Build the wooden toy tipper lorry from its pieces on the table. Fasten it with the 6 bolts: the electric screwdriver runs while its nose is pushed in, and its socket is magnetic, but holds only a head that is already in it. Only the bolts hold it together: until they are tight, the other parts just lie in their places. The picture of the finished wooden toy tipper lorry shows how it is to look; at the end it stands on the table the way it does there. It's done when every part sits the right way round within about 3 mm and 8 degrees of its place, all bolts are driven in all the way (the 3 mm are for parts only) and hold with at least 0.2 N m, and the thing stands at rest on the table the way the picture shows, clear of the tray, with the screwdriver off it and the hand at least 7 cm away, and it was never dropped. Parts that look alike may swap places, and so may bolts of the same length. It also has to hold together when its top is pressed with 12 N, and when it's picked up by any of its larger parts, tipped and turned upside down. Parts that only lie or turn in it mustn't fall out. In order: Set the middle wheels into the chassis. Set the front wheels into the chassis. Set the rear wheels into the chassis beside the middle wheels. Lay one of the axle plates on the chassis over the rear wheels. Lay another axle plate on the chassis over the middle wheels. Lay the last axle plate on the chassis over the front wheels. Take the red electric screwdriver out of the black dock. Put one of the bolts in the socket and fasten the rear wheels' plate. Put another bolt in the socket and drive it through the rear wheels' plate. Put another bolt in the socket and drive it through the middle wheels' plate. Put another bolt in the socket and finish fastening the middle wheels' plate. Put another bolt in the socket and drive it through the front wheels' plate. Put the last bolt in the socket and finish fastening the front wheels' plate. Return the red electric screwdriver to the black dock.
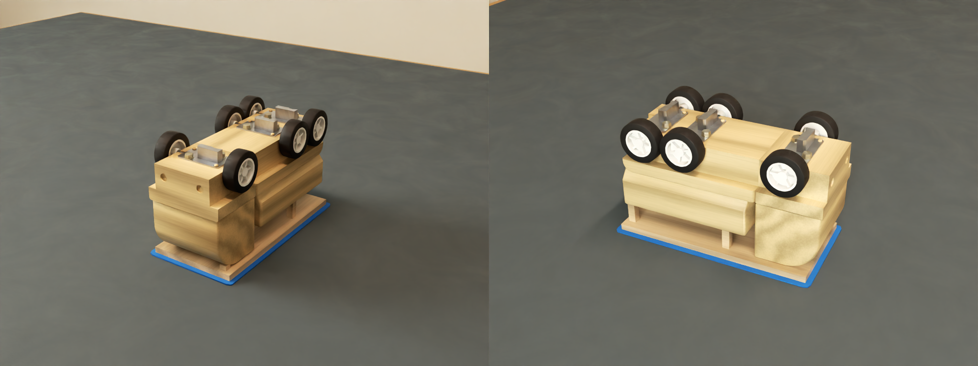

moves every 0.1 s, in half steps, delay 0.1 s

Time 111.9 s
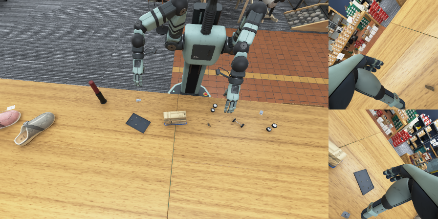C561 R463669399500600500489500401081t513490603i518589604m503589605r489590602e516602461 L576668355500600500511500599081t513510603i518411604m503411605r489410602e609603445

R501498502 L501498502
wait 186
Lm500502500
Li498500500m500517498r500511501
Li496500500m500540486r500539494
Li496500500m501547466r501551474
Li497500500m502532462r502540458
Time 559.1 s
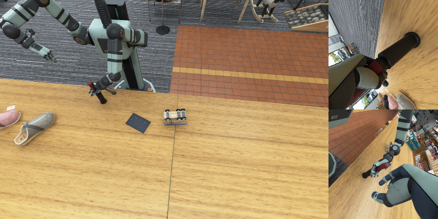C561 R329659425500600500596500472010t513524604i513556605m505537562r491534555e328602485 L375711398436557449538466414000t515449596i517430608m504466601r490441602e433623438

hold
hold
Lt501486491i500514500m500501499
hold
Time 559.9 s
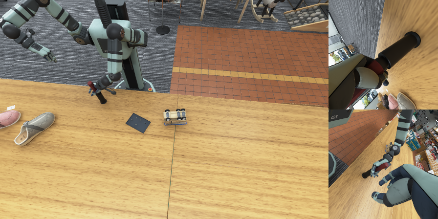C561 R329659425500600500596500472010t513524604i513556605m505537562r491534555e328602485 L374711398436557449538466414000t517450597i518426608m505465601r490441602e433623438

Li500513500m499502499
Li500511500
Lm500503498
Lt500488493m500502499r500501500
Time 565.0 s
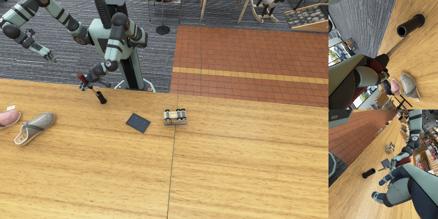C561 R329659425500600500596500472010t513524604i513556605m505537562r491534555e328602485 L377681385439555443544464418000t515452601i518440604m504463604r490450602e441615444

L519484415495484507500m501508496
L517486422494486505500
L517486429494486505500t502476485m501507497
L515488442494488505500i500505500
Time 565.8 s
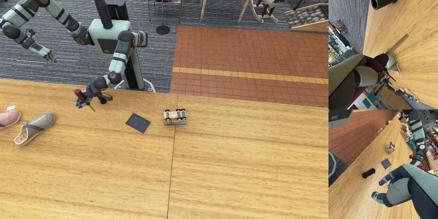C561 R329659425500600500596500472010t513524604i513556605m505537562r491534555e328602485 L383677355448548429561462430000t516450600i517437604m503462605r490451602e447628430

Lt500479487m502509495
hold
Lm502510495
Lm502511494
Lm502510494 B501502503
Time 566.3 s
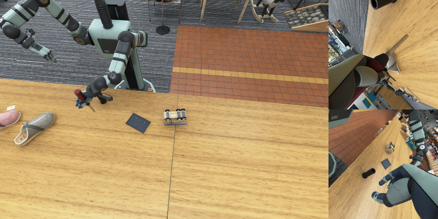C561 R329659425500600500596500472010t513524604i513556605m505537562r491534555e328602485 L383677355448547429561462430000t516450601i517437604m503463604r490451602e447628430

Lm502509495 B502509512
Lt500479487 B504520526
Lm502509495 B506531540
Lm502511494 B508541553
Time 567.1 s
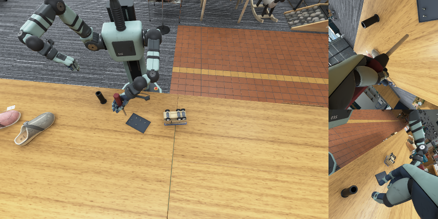C561 R374659405500600500600500493010t513524604i513556605m505537562r491534555e360602464 L442677348465547419575462445000t515450601i517437604m503464603r490451602e488628436

Lt500477486 B509553569
Lt501475484i501505500 B508548564
B508542554
B507533543
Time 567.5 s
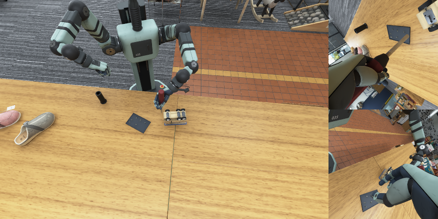C561 R419659396500600500599500514010t513524604i513556605m505537562r491534555e393602451 L498677354482547414584462462000t514451601i517437605m503463603r490451602e524628450

Lt501478486i500506500 B505522529
B502510514
hold
Li500507500
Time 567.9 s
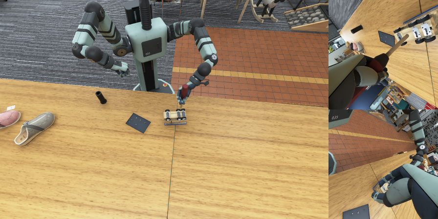C561 R441659395499600500597501523010t513524604i513556605m505537562r491534555e409602447 L524677361490547412588463470000t515450600i518436605m503463603r490451602e540628458

L497496503500498500500
hold
Lt501477485m502510494
hold
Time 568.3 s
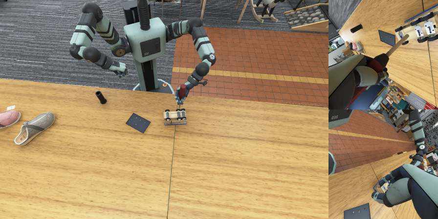C561 R439659395500600500597500523010t513524604i513556605m505537562r491534555e409602447 L521676361491547412588462470000t515450600i517435605m503463603r490451602e539628458

L498498504m502510495
hold
hold
hold
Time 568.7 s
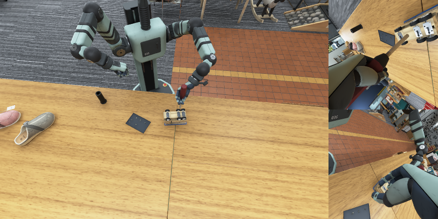C561 R440659395500600500597500523010t513524604i513556605m505537562r491534555e409602447 L522677361491547412588462470000t515450600i517435605m503463604r490451602e540628458

hold
hold
hold
Lm502511494
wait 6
Lm502511493
Lt501477485
hold
hold
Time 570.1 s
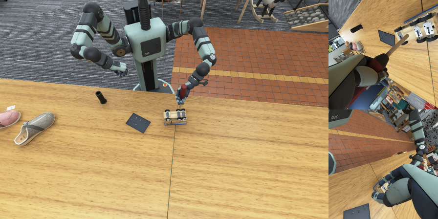C561 R440659395500600500597500523010t513524604i513556605m505537562r491534555e409602447 L522677361491547412588462470000t515450600i517435605m504464602r490451602e540628458

hold
hold
Lt501476484m501510495
hold
hold
hold
Lm501511494
hold
Li500506500
hold
hold
Li500507500
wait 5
Lm501511493
Lt501475483
hold
hold
Lm501510495
hold
hold
hold
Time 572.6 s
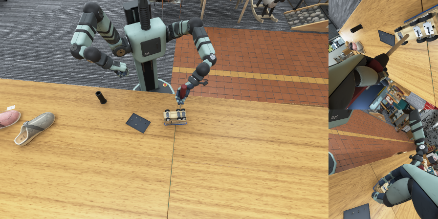C561 R440659395500600500597500523010t513524604i513556605m505537562r491534555e409602447 L522677361491547412588462470000t515450600i518435605m504464603r490451602e540628458

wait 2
Lt502475483
hold
Rt500497501i499503501
Rt500488502i499513502
Rt500477502i500524501
Rt500471499i500527498
Rt500477497i501520497
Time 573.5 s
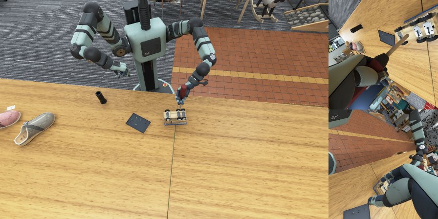C561 R440659395500600500597500523036t512507607i512574607m505537562r491534555e409602447 L522677361491547412588462470000t515450600i518435605m504464603r490451602e540628458

hold
hold
Lt502474482
hold
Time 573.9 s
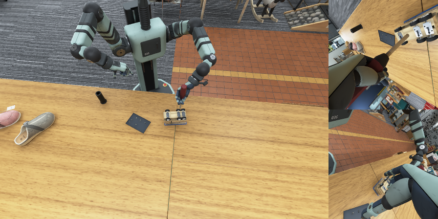C561 R440659395500600500597500523061t512489603i513589604m505537562r491534555e409602447 L522677361491547412588462470000t515450600i518435605m504464603r490451602e540628458

Lm502511493
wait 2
Rt500505501i500499500 Lm502510495
R499502496500508500500t500509501i499496501
R499506486500516500500t500510497i500493501
R499530473500528500500t500511491i500492495
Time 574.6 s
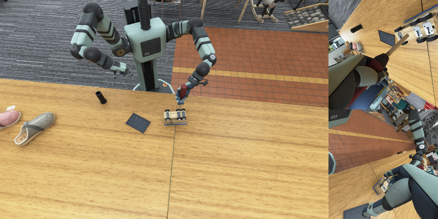C561 R440659394500600500598500521054t513494604i513585605m505537562r491534555e409602447 L522677361491547412588462470000t515449600i517435605m503464603r490451602e540628458

R496558460500540500500t500510488i500492490e537500488
R495574453500548500500t500510489i500494488
R494578451498550501500t501510494i500495489
R492580452498550501500t501511497i500493494
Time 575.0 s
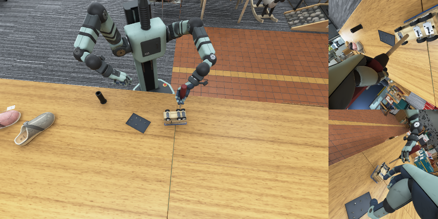C561 R439670386500600501600500494034t513508593i513573597m505537562r491534555e415602445 L522677361491547412588462470000t515449600i517435605m503464603r490451602e540628458

R492580452498550501500t501510499i501491497
R492580452498550501500t501510500i501490500
R492582452498550501500i501489500
R494582451499550498500i501489500
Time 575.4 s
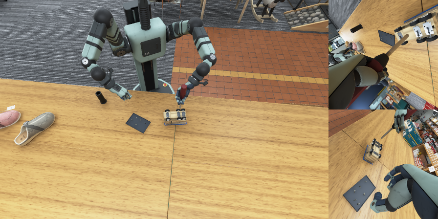C561 R437688375500600501591501458017t514521590i514563592m505537562r491534555e423605438 L522677361491547412588462470000t515449600i517435605m503464603r490451602e540628458

R495580453499550498500t500502500i501492500
R495578453500548500500t500504500i501495500 Lt501474481
R495578453498548501500t500502500i500498500
R496570457497544500500t500503497i501492496m500500499r500500499
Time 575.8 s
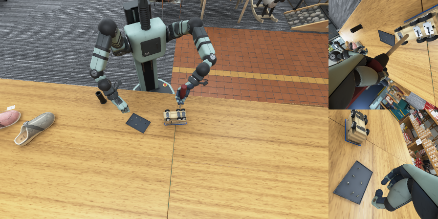C561 R435706364500600501569501428006t514526591i515552592m505537562r491534555e428612428 L522677361491547412588462470000t515449600i517435605m503464603r490451602e539628458

R498560463499538498500t501511493i503484491m500500497r500500497 Lm502511494
R499548470499532498500t503518488i505480486 Lt502475483
R500536477498524501500t503516491i503487492m500500497r500500498
R500520490498514501500t500498503i499507505m500500502r500500502 Lt502475482m502511493
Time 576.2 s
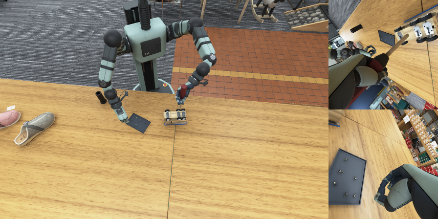C561 R435719355500600501546500411000t515532587i517542587m505537560r491534553e433620419 L522677361491547412588462470000t515449600i517435605m503464603r490451602e539628458

R502506499m500499503r500500503 Lt502473481
Rt500497503i499507503
Rm500500501
hold
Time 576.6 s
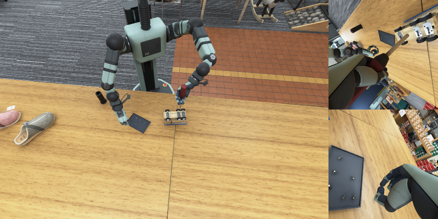C561 R435722353500600500540500408000t515531590i516548592m506536562r491534555e435622418 L522677361491547412588462470000t515449600i517435605m504465602r490451602e539628458

hold
Lm501510495
hold
hold
hold
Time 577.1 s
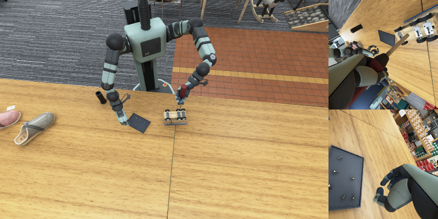C561 R435722353500600500540500408000t515530591i516549592m506536562r491534556e435622418 L522677361491547412588462470000t515449600i518435605m504464603r490451602e539628458

Lt502473481m501511493
hold
hold
Lt502473480
hold
Lm501510495
hold
hold
hold
Lm501511493
hold
hold
Lt501474481
hold
hold
hold
Lm501510495
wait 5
Lm502511493
hold
hold
hold
hold
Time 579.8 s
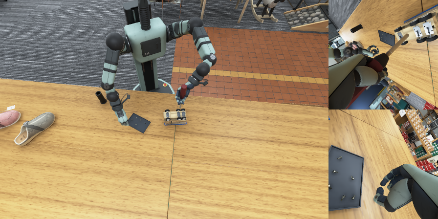C561 R435722353500600500540500408000t515530591i516549592m506536562r491534556e435622418 L522677361491547412588462470000t515448600i517435605m503464603r490451602e539628458

hold
Lt502473480
hold
Lm502510495
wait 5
Lm502511493
hold
R504494502500492500500
R514486504500480500500
R525490505500464500500
R532504508502452499500
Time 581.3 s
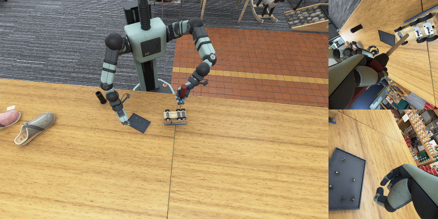C561 R437721353500600500549500413000t515530591i516549592m506536562r491534556e434622418 L522677361491547412588462470000t515448600i517435605m504465602r490451602e539628458

R536514509500444497500 Lm501510495
R538516508499442498500
R538516508499442498500
R538516508500444497500
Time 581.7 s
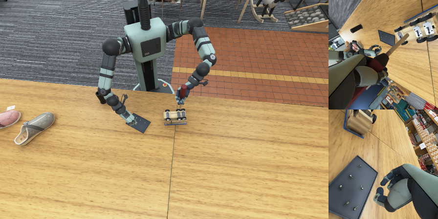C561 R445724355500600500580500440000t515530591i516549592m506536562r491534556e430626413 L522677361491547412588462470000t515448600i518435605m504464603r490451602e539628458

R539516510500444497500 Lm501511493
R539516510500444500500
R538516508499442498500
R538516508499442498500
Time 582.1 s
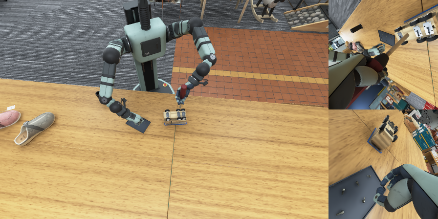C561 R453728356501600501598499479000t515530591i516549592m506536562r491534556e428635407 L522677361491547412588462470000t515448600i518435605m504465602r490451602e539628458

R539518510499442498500
R539518510499444498500
R529520507499456498500
R518524506500472500500 Lt502473479
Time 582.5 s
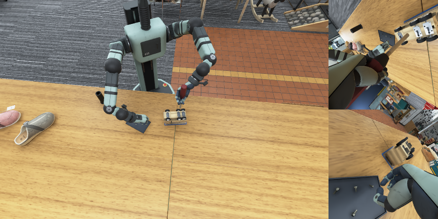C561 R461732357502600501598498521000t515530591i516549592m506536562r491534556e427647401 L522677361491547412588462470000t515448600i518435605m504465602r490451602e539628458

R509520505502488499500
R504510505
hold
Lt501474480
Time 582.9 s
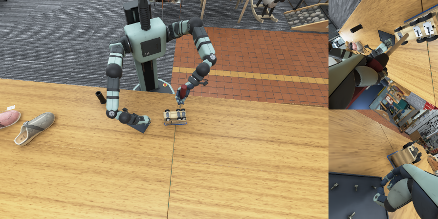C561 R463736358502600502595497530000t515530591i516549592m506536562r491534556e427655399 L522677361491547412588462470000t515448599i518435605m504465602r490451602e539628458

Lm501510495
hold
hold
Lm501511493
hold
hold
Lm501510494
hold
hold
hold
hold
hold
hold
hold
hold
hold
hold
Lm501510495
hold
hold
hold
Lm501511493
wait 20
R499500506498498501500
R499508508498492501500
R500518513500486500500
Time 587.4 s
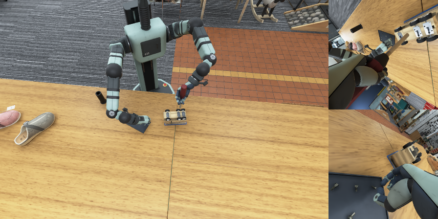C561 R463736358502600501595498530000t515530591i516549592m506536562r491534556e427655399 L522677361491547412588462470000t515448599i518435605m504465602r490451602e539628458

R499522511500488500500
R499520508
R499512506500498500500
hold
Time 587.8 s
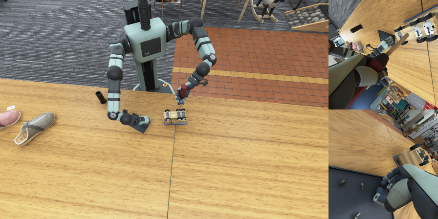C561 R463740359502600501593498537000t515530591i516549592m506536562r491534556e427659398 L522677361491547412588462470000t515448599i518435605m504465602r490451602e539628458

hold
Lm501510495
Lt501473480
Ri499500501
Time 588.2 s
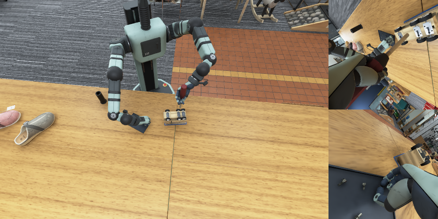C561 R463741359502600501593498537000t515530590i516549591m506536562r491534556e427660398 L522677361491547412588462470000t515448600i518435605m504464603r490451602e539628458

Lm501511493
hold
Rt500503500i500498500 Lt502472478
Rt500505500i501495500 Lm501510494
hold
Rt500504500i501496500
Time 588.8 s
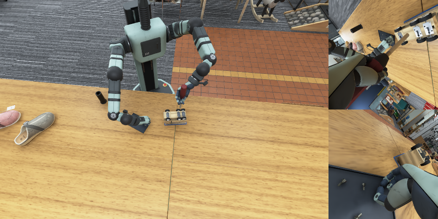C561 R463741359502600501593498537000t515533590i516546591m506536562r491534556e427660398 L522677361491547412588462470000t515448599i518435605m504465602r490451602e539628458

Rt500500499i500499500 Lt502473480m501510495
Ri500499499m500500498r500500498
Lt502473479
Rt500502499m500500497r500500497
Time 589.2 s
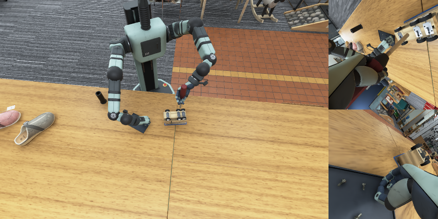C561 R463741359502600501593498537000t515533590i516545591m506536562r491534555e427660398 L522677361491547412588462470000t515449600i518435605m504464603r490451602e539628458

R499500506
Rm500500498r500501498 Lm501511493
hold
hold
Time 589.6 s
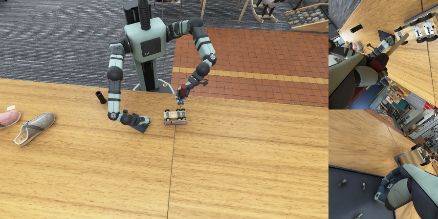C561 R463741359502600501593498537000t514534590i516545591m506536559r491534552e427659398 L522677361491547412588462470000t515448599i518435605m504464603r490451602e539628458

R500498503
R500492503
R501488504t501501500
R501484504
